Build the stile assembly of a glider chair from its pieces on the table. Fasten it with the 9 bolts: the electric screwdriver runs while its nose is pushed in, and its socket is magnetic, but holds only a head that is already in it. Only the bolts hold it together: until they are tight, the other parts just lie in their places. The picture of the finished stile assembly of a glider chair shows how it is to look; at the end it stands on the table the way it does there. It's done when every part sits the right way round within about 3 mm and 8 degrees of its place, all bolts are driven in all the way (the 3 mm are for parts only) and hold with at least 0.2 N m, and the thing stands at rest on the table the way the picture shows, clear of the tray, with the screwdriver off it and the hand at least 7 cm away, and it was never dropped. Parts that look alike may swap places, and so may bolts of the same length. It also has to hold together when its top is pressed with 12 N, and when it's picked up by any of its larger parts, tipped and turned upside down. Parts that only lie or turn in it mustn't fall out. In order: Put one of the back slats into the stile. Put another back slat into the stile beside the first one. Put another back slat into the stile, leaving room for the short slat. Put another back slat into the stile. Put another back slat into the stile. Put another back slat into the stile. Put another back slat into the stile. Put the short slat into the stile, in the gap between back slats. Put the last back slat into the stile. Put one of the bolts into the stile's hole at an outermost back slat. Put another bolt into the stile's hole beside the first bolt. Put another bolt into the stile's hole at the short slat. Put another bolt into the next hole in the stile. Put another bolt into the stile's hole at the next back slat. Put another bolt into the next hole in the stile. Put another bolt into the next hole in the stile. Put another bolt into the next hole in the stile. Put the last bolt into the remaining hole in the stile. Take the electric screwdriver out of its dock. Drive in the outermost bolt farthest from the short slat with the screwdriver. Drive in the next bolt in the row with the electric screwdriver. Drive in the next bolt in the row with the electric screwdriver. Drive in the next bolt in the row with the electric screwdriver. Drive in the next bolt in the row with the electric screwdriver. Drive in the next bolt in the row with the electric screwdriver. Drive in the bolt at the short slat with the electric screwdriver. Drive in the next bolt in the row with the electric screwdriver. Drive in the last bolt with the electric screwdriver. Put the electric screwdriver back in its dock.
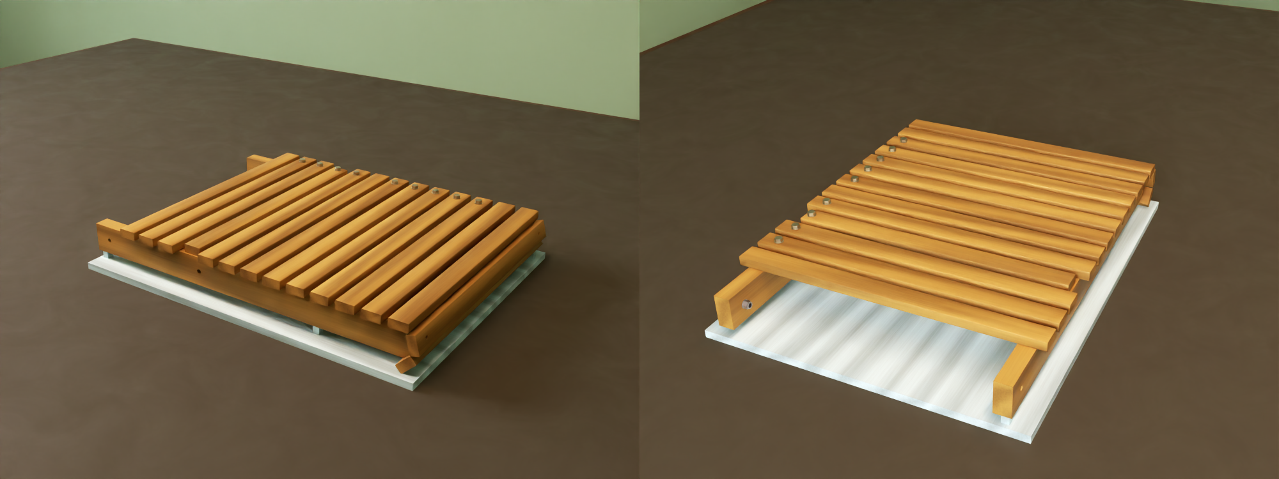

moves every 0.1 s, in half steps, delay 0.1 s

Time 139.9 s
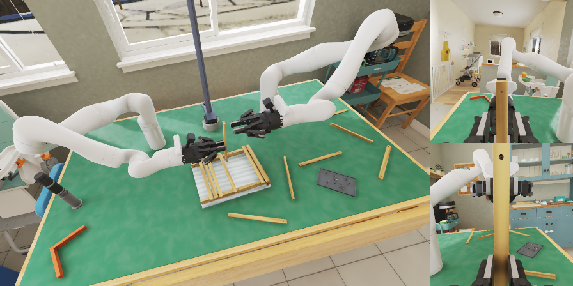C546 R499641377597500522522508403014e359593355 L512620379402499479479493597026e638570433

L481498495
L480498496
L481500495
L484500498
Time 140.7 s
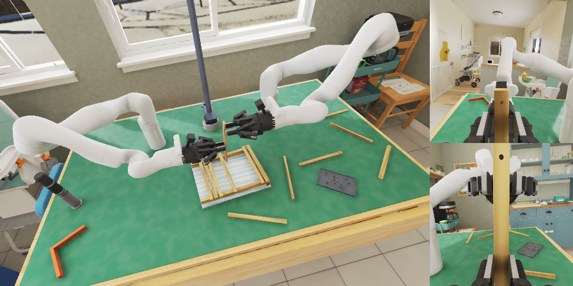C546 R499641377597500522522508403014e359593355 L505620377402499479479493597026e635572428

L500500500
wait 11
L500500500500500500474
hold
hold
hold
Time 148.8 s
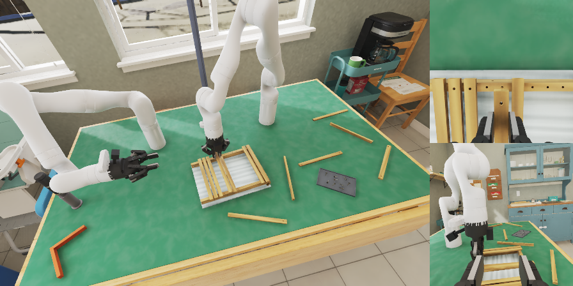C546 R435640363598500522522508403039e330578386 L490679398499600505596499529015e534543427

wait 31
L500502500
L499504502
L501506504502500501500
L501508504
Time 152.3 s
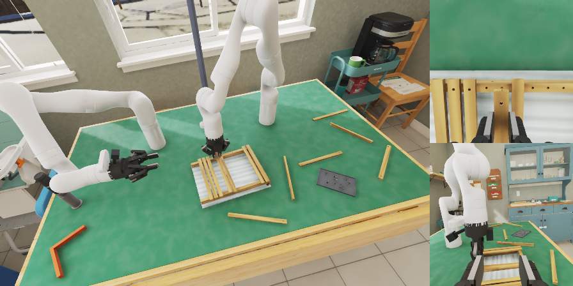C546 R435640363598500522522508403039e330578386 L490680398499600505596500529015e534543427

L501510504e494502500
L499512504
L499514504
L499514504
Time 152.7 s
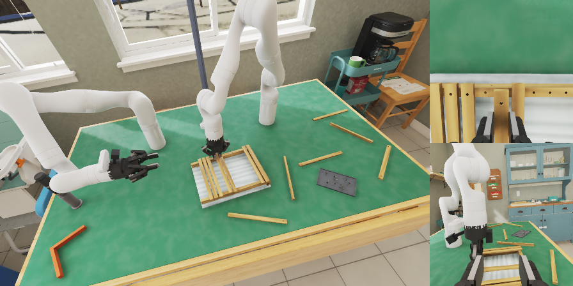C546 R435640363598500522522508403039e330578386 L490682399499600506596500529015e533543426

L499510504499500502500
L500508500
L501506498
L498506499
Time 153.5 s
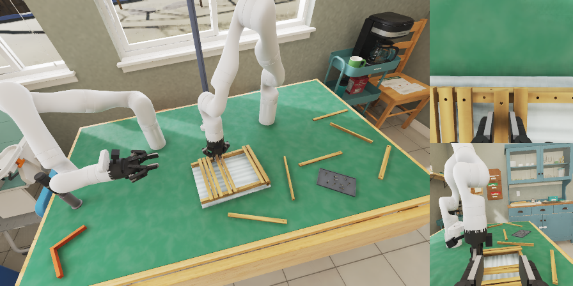C546 R435640363598500522522508403039e330578386 L490685399498600505596500529015e531545425

hold
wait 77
L500500500500500500514
L500500500500500500505
hold
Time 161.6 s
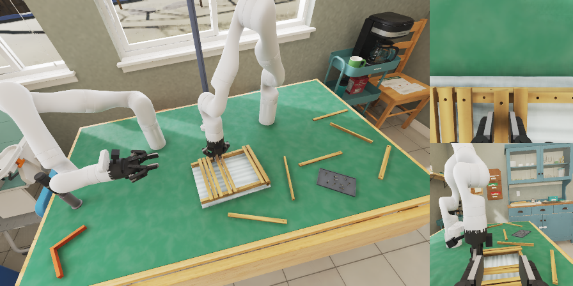C546 R435640363598500522522508403039e330578386 L490685399498600506596500529023e531545425

hold
L500500500
hold
L500498500
L500492500
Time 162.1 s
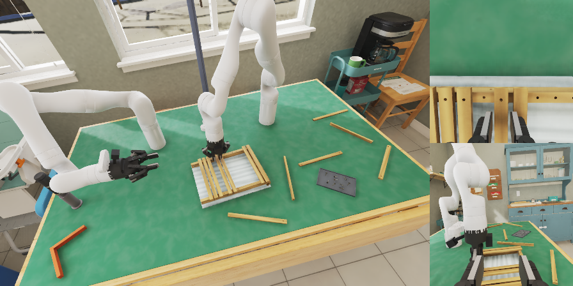C546 R435640363598500522522508403039e330578386 L490685399498600506596500529020e531545425

L501486498500500500503
L503480490500496500500
L509480477500488500506
L515478461501480498500
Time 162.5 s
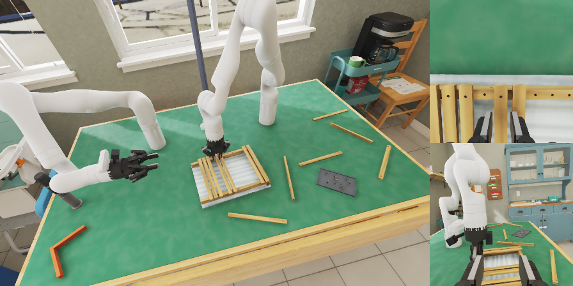C546 R435640363598500522522508403039e330578386 L490683399498600506595500530024e533544426

L524482446501474498503
L527484429499468498500
L532492416499460498504
L535498406499456498500e498520470
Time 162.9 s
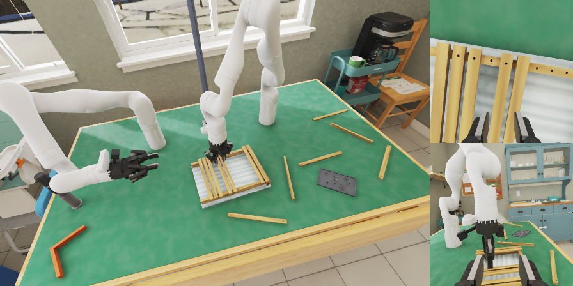C546 R435640363598500522522508403039e330578386 L494679388498600505588499547029e535544424

L538500405499454498503
L536500402499454498500
L537498400499454498503
L539498401499454498500
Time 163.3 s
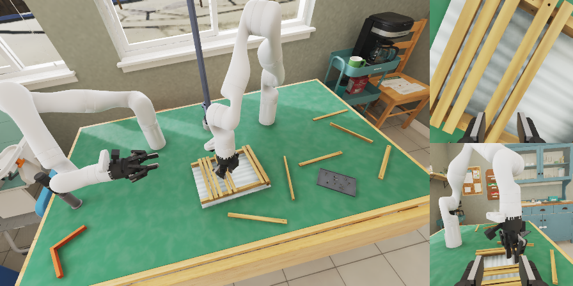C546 R435640363598500522522508403039e330578386 L501678368498600503568499573036e535549417

L538498403498454499500
L536500404498456499500
L534504410497458497500e493542460
L528504423496464499500
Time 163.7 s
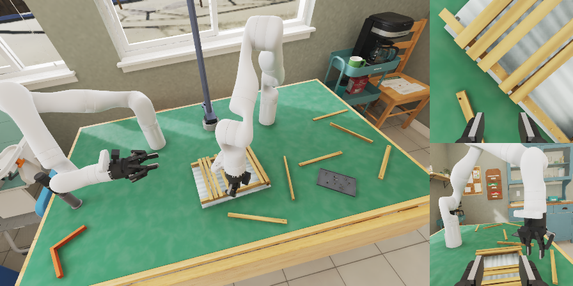C546 R435640363598500522522508403039e330578386 L509678347499600502540498592038e536557407

L522502438498472499505
L518500451498478499500
L509500469498486499500
L504498485
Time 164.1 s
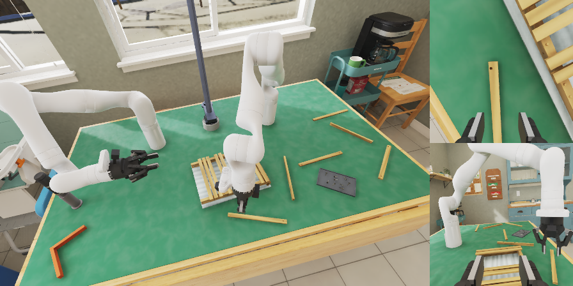C546 R435640363598500522522508403039e330578386 L514678334499600501519499598039e536564401

L504498495500498500500
L500498500500500500497
L500500500
hold
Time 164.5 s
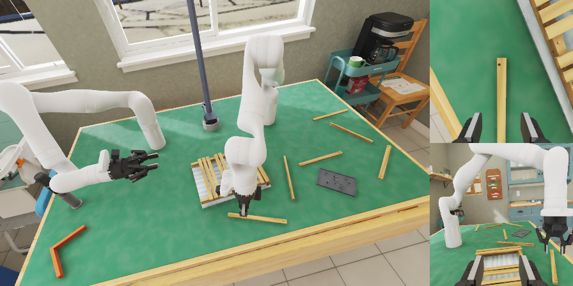C546 R435640363598500522522508403039e330578386 L515678332499600501516499599043e536565400

L498500499
hold
hold
hold
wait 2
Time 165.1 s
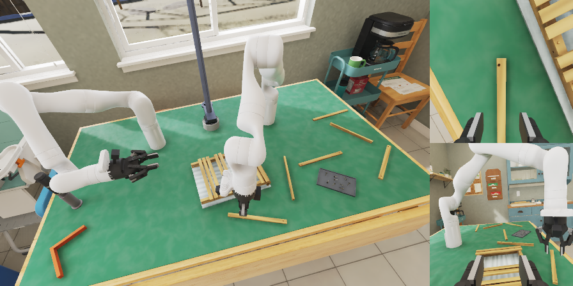C546 R435640363598500522522508403039e330578386 L515678332499600501516500599040e536565400

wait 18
L502502501500500500496
L506506500
L511514497500500500493
L520526497
L524536496
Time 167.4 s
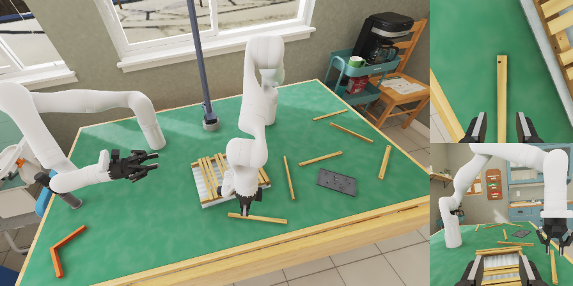C546 R435640363598500522522508403039e330578386 L517680331499600500516500599033e536566399

L530546496
L532550497
L532548497
L523542498500500500503e503514488
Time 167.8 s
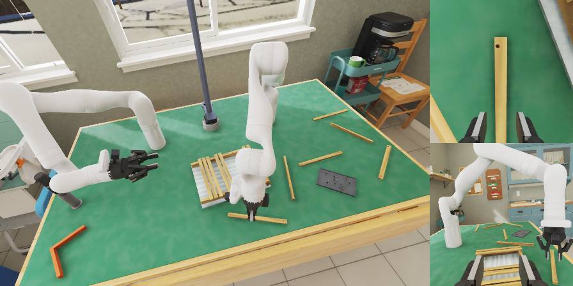C546 R435640363598500522522508403039e330578386 L523689331500600501516499599033e539569396

L515534500500500500503
L509526498498500499503
L503514497498500499497
L500512500500500500500
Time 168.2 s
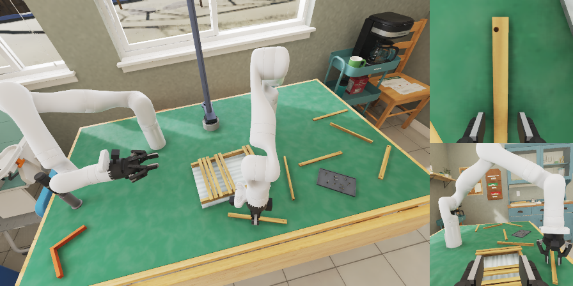C546 R435640363598500522522508403039e330578386 L526696330500600500516500599036e539572394

hold
hold
L500498500500500500468
hold
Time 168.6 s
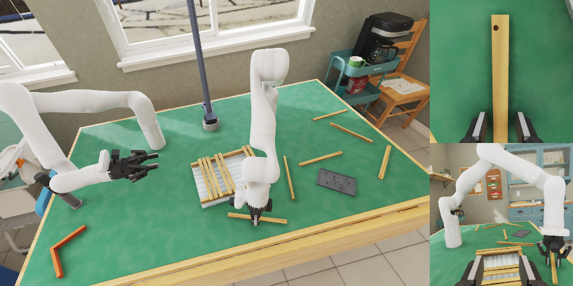C546 R435640363598500522522508403039e330578386 L526697330500600500516500599027e539573393

L500500500
hold
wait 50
R510504503 L500492500
R521508508504500501500 L498484499
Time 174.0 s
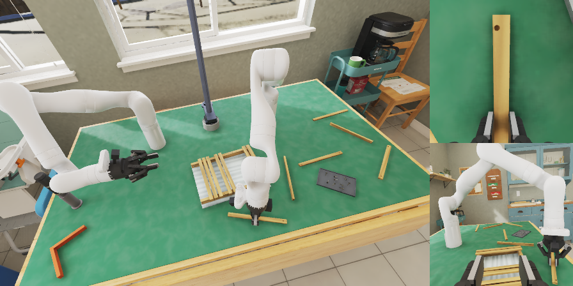C546 R435640363598500522522508403039e330578386 L526697330499600500516500599015e539573393

R537514515508500502500 L498470499499498502500
R548520520510500503503 L496462505499498504500
R567524527512500501503 L496452513499494512500
R579528531515500504496e518528459 L490442522498488522500
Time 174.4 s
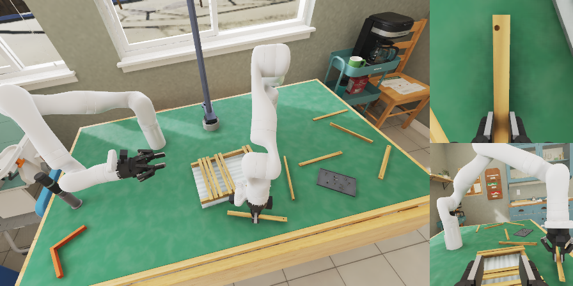C546 R443643366597500522522512403041e332580382 L525692331498600500515500599015e540569395

R588530533517500505500 L484436533496482534500
R590530534517502505494 L478434541496478543500
R588528535517502505500 L477436550498476549500
R580526533517502505500 L476438556499476554500
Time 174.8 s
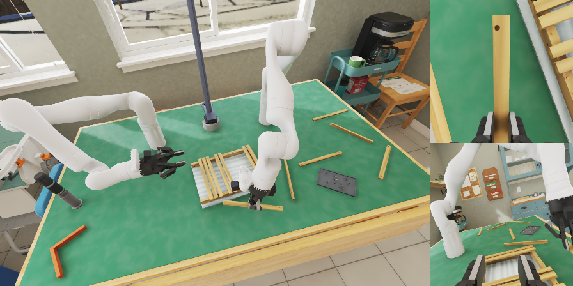C546 R460650372597499522522524405036e337588372 L522679337477597496503505600015e553556403

R575526528515500504500 L476440554501476556500e614462545
R570526524513500504500 L475444551503476555500
R566524523513502504500 L476446549505478555500
R556518522512502503500 L477444552506480558500
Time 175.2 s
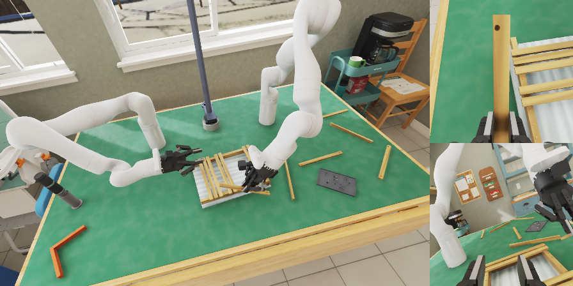C546 R477655378597499523521535409036e345598361 L517667348444582489484502599015e575548413

R548514520510500503500 L479442552508480560500
R535510514507500504500e518532480 L477440558513482564500
R526508512505502504500 L474436563514484566500
L473438565514486568500
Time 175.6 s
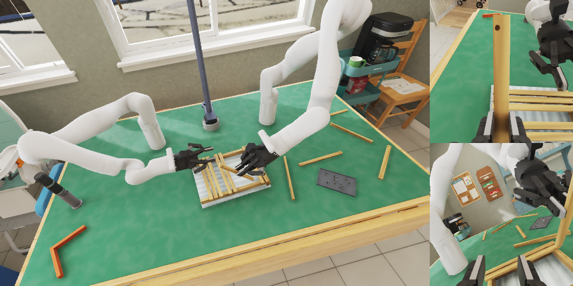C546 R487659383597499523521542412036e351607354 L512655360418555483472487595015e599551418

R504500501 L473442565514490566500e614594487
R501500498500500500500 L475452557515492558500
R500500500 L480462548512496547500
L486474535509498536500
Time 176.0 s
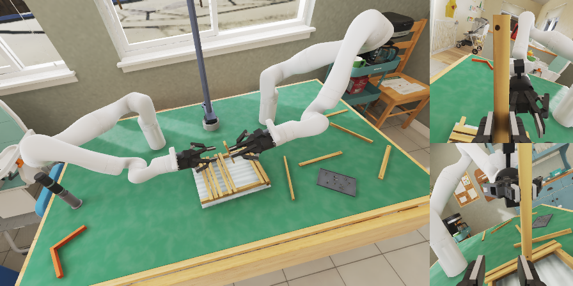C546 R489659383598500522520543412036e351609353 L507644373404517480475465590015e622567417

L491482523506498524500
L495490511504500514500
hold
hold
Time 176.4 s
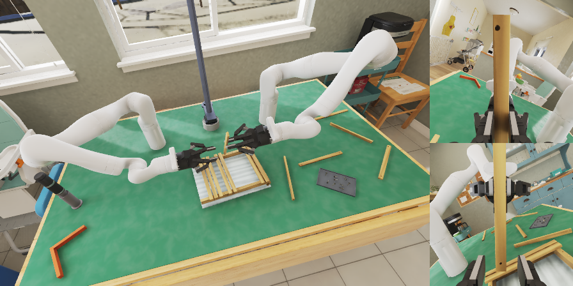C546 R489659383598500522520543412036e351609353 L505640378402500478481457588015e629579414

hold
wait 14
R502500501500500500495
R506500502
R509500505500500500490
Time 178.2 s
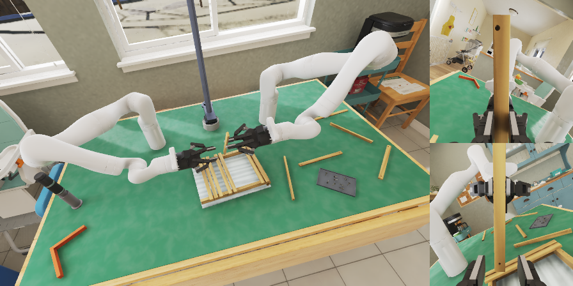C546 R489659383598500522520543412036e351609353 L505640378402499479481456588015e629579414

R513500506
R517500507
R521500508
R523500509
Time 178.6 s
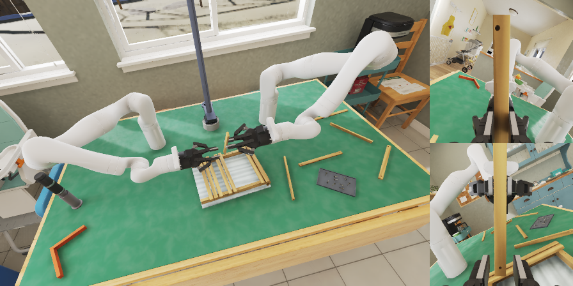C546 R491659384598500522520543412026e353610352 L505640378402499479481456588015e629579414

R521500506
R518500503
R513500504
R510500503501502498500
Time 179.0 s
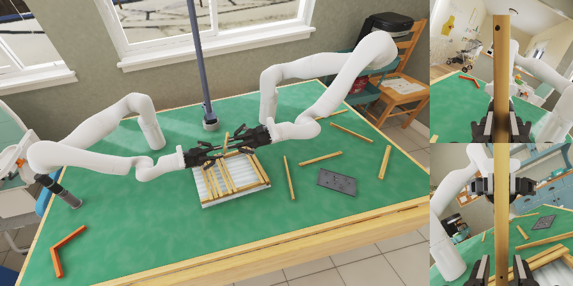C546 R496659386598499522520543412026e356613350 L505640378402499479481456588015e629579414

hold
R502500499
hold
hold
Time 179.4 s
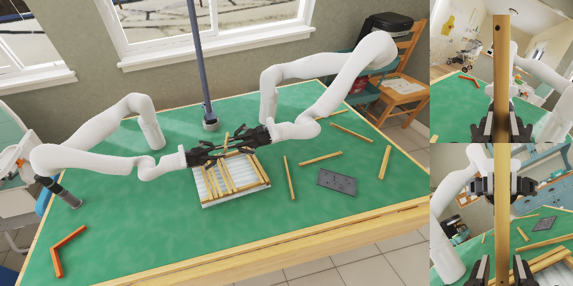C546 R497659386598499521520543412026e357615349 L505640378402499479481456588015e629579414

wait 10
R500500500500500500473
hold
hold
hold
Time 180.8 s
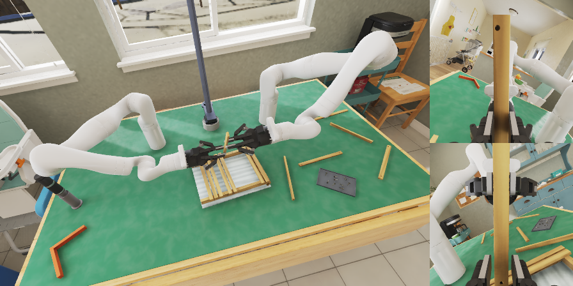C546 R497659386598499521520543412015e357615349 L505640378402499479481456588015e629579414

hold
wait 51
L499500502500500500523
hold
hold
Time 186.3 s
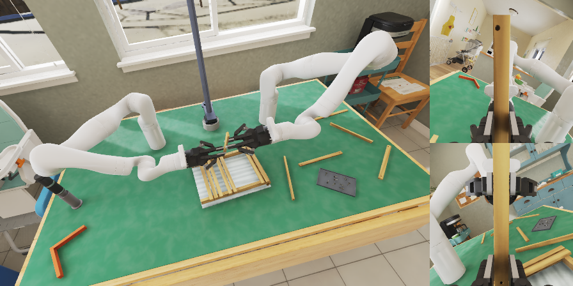C546 R497659386598499521520543412015e357615349 L505640378402499479481456588019e629579414

hold
hold
R498500499 L506500500
R496500501 L512500501
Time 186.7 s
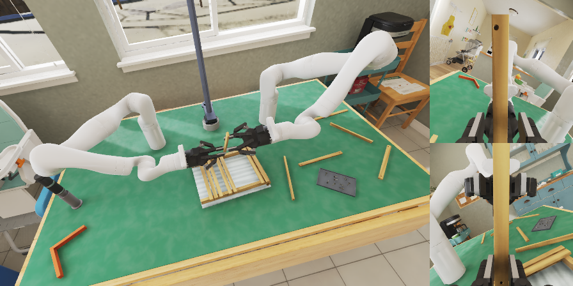C546 R497659386598499521520543412015e357615349 L505640379402499479481456588038e629579414

R492500500499500502500 L524500503
R490502499501500504500 L534502505501500498500
R490506499505500512500 L549508502507500496500
R493508504509500519500 L563514499512502493500
